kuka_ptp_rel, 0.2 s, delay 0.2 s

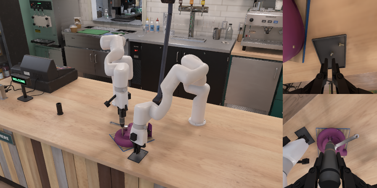R joints 23 12 11 102 -3 66 67, 508 -44 226, 0 0 -100, -53 -85 0, 32. L joints 8 31 17 111 -19 33 -156, 582 94 47, 14 -3 -99, 24 97 0, 10. Camera 1584 590 962, -81 -38 -44, -43 90 0

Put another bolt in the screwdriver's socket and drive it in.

R: PTP_REL {A1 0.00, A2 -0.27, A3 0.06, A4 -2.25, A5 0.19, A6 2.56, A7 -0.04}
R: GRIP(0.5)
L: GRIP(9.8)
